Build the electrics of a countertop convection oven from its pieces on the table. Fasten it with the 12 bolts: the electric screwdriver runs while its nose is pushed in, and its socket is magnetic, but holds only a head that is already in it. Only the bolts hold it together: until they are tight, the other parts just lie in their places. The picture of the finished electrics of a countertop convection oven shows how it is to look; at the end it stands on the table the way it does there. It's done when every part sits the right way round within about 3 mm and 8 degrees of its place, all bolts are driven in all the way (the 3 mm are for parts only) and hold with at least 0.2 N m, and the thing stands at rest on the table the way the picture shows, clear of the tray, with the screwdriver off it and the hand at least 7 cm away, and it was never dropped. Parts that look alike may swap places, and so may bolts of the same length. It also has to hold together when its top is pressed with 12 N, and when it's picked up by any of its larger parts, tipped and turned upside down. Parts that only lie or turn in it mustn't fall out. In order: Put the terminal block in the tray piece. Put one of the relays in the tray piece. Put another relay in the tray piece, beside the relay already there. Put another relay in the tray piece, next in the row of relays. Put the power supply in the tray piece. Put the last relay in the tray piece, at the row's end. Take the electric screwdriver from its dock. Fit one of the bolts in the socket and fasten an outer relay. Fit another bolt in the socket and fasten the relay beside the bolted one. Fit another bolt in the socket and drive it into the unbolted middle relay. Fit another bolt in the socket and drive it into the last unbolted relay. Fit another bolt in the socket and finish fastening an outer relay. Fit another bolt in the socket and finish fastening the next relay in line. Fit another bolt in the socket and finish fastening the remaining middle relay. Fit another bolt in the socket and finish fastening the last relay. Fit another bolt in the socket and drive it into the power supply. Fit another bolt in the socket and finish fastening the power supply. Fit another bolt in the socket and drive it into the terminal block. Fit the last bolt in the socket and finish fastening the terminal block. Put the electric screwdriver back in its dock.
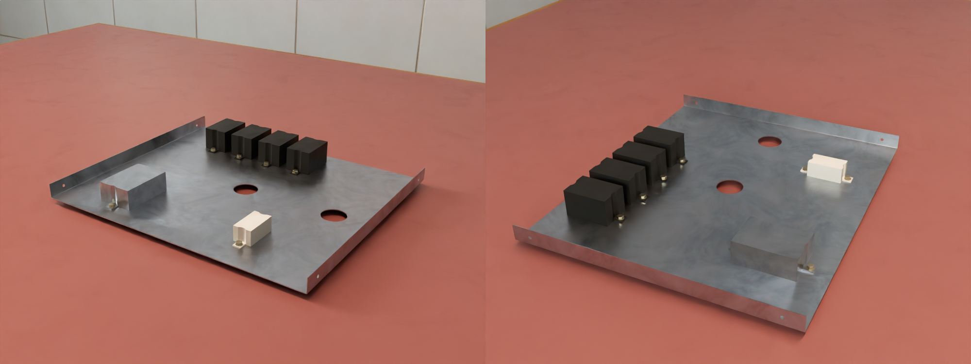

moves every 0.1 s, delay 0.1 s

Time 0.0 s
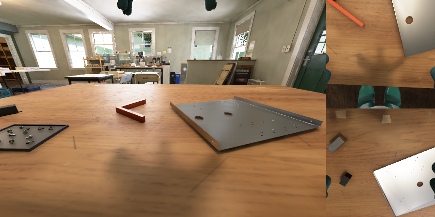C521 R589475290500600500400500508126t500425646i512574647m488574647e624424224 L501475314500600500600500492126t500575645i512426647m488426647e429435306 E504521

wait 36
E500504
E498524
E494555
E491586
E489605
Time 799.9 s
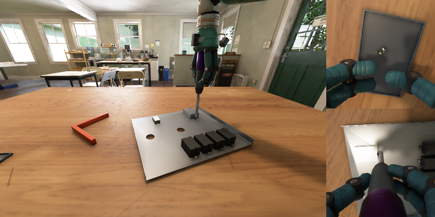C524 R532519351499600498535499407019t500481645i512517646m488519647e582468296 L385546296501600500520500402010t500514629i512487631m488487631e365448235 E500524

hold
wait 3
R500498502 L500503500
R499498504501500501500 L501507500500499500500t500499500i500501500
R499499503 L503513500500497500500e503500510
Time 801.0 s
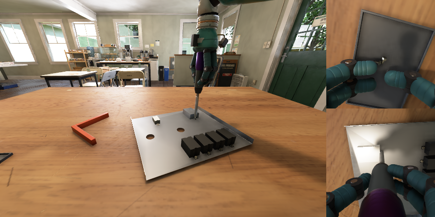C524 R532519352499600499535500406019t500481645i512517646m488519647e581468296 L386554296501600499525499403008t500513629i512488631m488488631e366449240 E500524

R500501500t500531484 L501510499
R501502500 L501506499
L501504499
R501501499 L500503500
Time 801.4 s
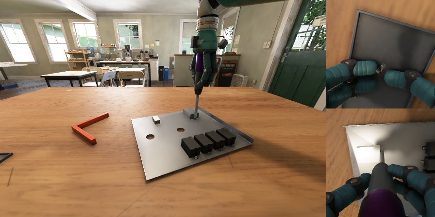C524 R532520352499600499535499406019t500481645i512517646m488519647e581469296 L387558295501600500527499404008t500513629i512488631m488488631e367450243 E500524

L500502500
R500500499 L500501500
L500501500
hold
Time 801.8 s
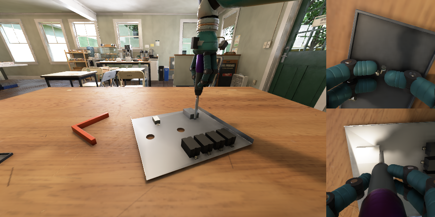C524 R532521352498600499536500407019t500481645i512517646m488519647e581469296 L387559295501600499527499404008t500513629i512488631m488488631e367451243 E500524

hold
hold
Lm500499500
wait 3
L500499500
hold
hold
R500499500
hold
hold
Lt500495500i500505500m500505500
hold
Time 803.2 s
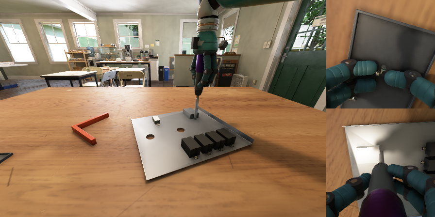C524 R532521352498600499535500407019t500481645i512517646m488519647e582469296 L387559295501600500527499404009t500513630i512488631m488488630e367451243 E500524

Lt500495500i500505500m500505500
Lt500496500i500505500m500505500
Lt500501500i500501500m500501500
Lt500501500
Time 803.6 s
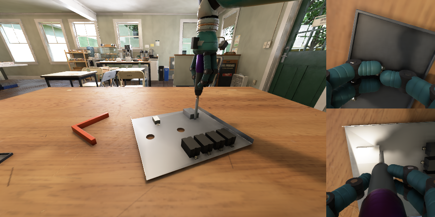C524 R532521352498600499535500407019t500481645i512517646m488519647e581469296 L387559295501600500527499404000t500508630i512493631m488493631e367451243 E500524

Lt500500499i500501500m500501500
Lm500501500
Lt500499500
hold
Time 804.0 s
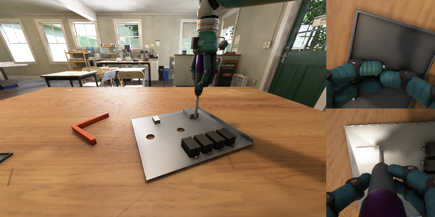C524 R532521352498600499535500407019t500481645i512517646m488519647e582469296 L387559295501600500527499404000t500508629i512494631m488494631e367451243 E500524

hold
hold
hold
hold
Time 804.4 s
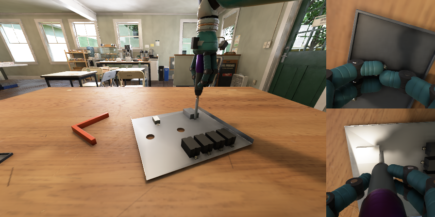C524 R532521352498600499535500407019t500481645i512517646m488519647e581469296 L387559295501600500527499404000t500507629i512495631m488494631e367451243 E500524

hold
hold
hold
hold
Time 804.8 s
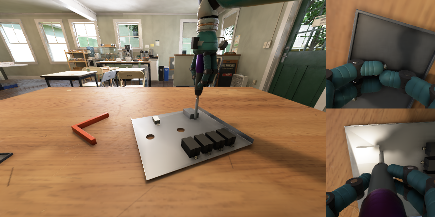C524 R532521352498600499535500407019t500481645i512517646m488519647e581469296 L387559295501600500527499404000t500507629i512495631m488494631e367451243 E500524

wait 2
Lt500498499i500501499m500502499
Lt500496498i500503498m500503498
L500499500t500495497i500504498m500504498
L500498500t500497498i500503498
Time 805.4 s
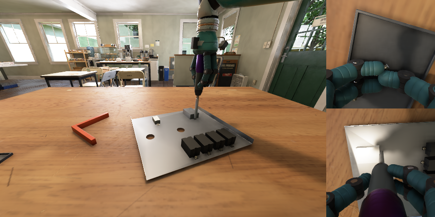C524 R532521352498600499535500407019t500481645i512517646m488519647e582469296 L387559295501600500527499404000t500506629i512496630m488496630e367451243 E500524

L499496500t500498499i500502499m500501499
L499493500m500501500
L500491500t500497498i500503499m500502499
L501490500
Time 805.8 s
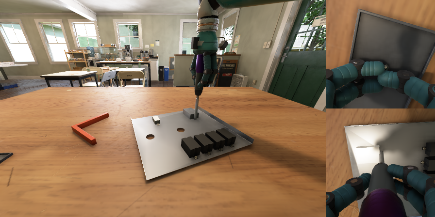C524 R532521352498600499535500407019t500481645i512517646m488519647e582469296 L386556295501600500527499404000t500505629i512496630m488496630e366450242 E500524

L500491500t500496497i500503498m500503498
Lt500496498
L500499500
hold
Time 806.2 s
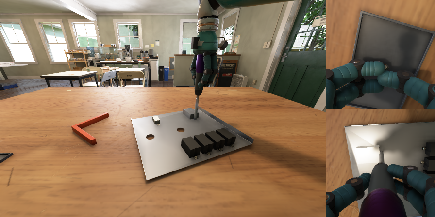C524 R532521352498600499535500407019t500481645i512517646m488519647e581469296 L386554296501600500527499404000t500505629i512496630m488497629e366449240 E500524

Li500504498
hold
hold
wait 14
L501500500500499500500
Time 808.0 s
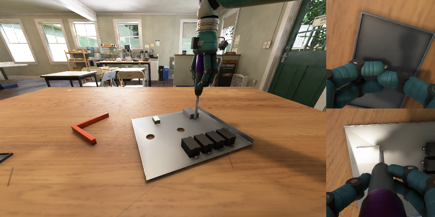C524 R532521352498600499535500407019t500481645i512517646m488519647e581469296 L387554296501600500526499404000t500505629i512496630m488497629e366449240 E500524

R500499499 L504499501500498499500
R500500499 L508498503499495498500
R500501499 L511496503497491496500
R500503499 L514495504496488494500
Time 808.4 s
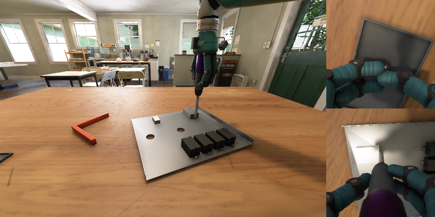C524 R532521352498600499535500407019t500481645i512517646m488519647e582469296 L389553296503600498532498405000t500505629i512496630m488497629e366449241 E500524

R500504499 L517494505496486493500
R500505499 L518493506497484492500
R501506498 L518493506497484492500
R500506498 L518494506497484492500
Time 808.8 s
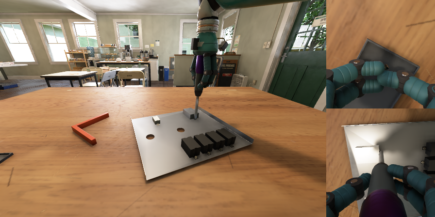C524 R532522352498600500535500407019t500481645i512517646m488519647e582469296 L397550298515599495551488415000t500505629i512496630m488497629e367449244 E500524

L518494506498485492500
R499505500 L519494506499485491500
R498505501 L520493505499484490500
R499505501 L519494504499485491500
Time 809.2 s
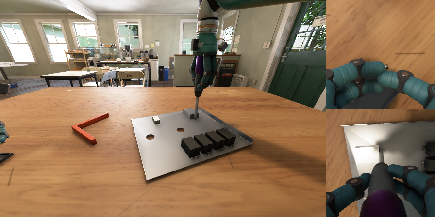C524 R532522352498600500535500406019t500481645i512517645m488519647e582470296 L405548301528596497567478429000t500505629i512496630m488497629e367450245 E500524

R500504502 L518495504499487491500e500497499
R501504502 L519494505500490491500
R502505502 L518494506501494491500
R502506500i500479491 L519495505500496491500
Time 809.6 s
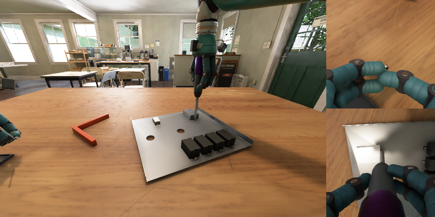C524 R532523352498600499535500407019t500481645i512516645m488519647e581470296 L414546303541591502575468442000t500505629i512496630m488497629e367450244 E500524

R502504499 L519494506501497491500
R501504498 L520495506501499491500
R501505497 L520496505501500491500
R501506498 L519497506501500491500
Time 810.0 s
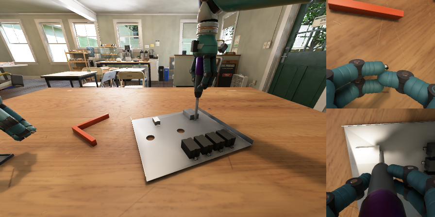C524 R532523352498600499536500407019t500481645i512516645m488519647e582470296 L422543305552585505572459444000t500505629i512496630m488497629e368451246 E500524

R500507499 L518497506501500491500
R499508500 L519497506501500491500
R500509500 L520497506501500490500
R500509500 L521498506501499490500e503505509
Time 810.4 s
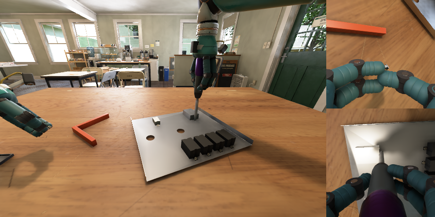C524 R532524352498600500536500407019t500481645i512517645m488519647e582470296 L431542308563577506566450444000t500505629i512496630m488497629e368454248 E500524

R500510500 L522498504501500491500
R501511500 L522498504501500491500
L520499505501500491500
R501511499t500531483i500478490m500473488 L519498507501500491500
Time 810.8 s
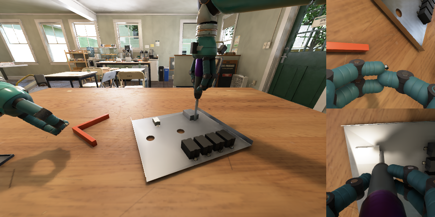C524 R532524352498600500536500407019t500482645i512517645m488519647e581471296 L441541310574567507559442443000t500505629i512496630m488497629e369457252 E500524

L520498506501500491500
R501511500 L521499506501500490500
L521499506501500490500
Ri500478491 L521499507501500491500
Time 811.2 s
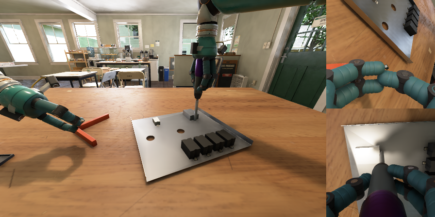C524 R532524352498600500535500407019t500482645i512517645m488519647e581471296 L450540312582556508550435442000t500505629i512496630m488497629e370462256 E500524

L520498507501500491500e505511510
L520498507500500491500
L521499507501500491500
L520500507501499492500
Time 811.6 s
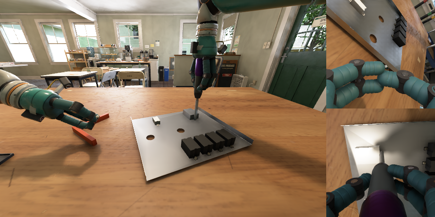C524 R532524352498600500536500407019t500482645i512517645m488519647e581471296 L459539315589544508540430441000t500505629i512496630m488497629e373468260 E500524

L517500506501499492500
L514499505500500494500
L509500503500500496500e501513501
L505500502
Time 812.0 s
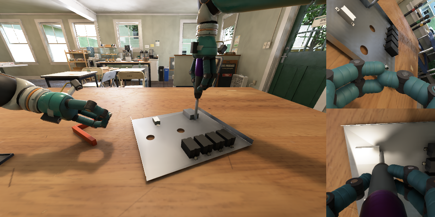C524 R532524352498600500536500407019t500482645i512517645m488519647e582471296 L466538317593535509533427441000t500505629i512496630m488497629e375474262 E500524

hold
hold
hold
hold
hold
